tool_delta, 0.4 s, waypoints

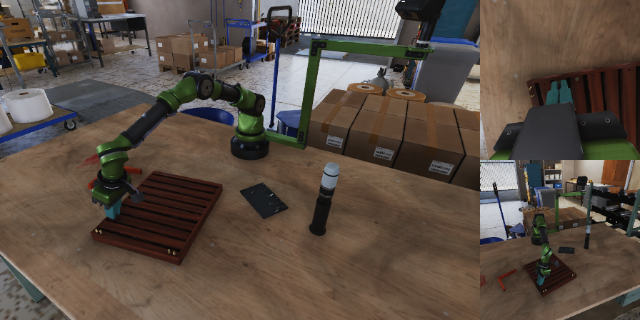R -364 536 546, -28 95 9, 30 0 95, 6. Camera 586, 0 54 84, 100 -1 0

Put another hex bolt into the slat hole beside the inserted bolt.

R502500499500500500494
